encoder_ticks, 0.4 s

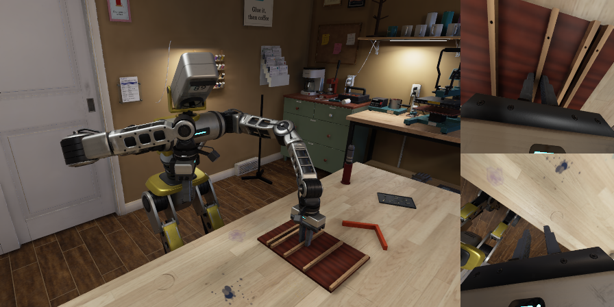R joints 112 55 -91 113 -72 100 9, 384 -224 255, 0 0 -100, 77 -64 0, 27. L joints 93 12 -125 52 -64 65 123, 575 130 24, 0 -1 -100, -100 2 0, 15. Torso joints 345. Base. Camera 1043 -615 679, -71 60 -36, 64 77 0
3319,2679,1008,3333,1228,3191,2149,27,3110,2180,620,2644,1320,2790,3442,15,345,0,0,2048

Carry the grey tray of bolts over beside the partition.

3320,2679,1008,3334,1229,3191,2149,27,3175,2219,628,2731,1318,2813,3448,15,345,0,0,2048
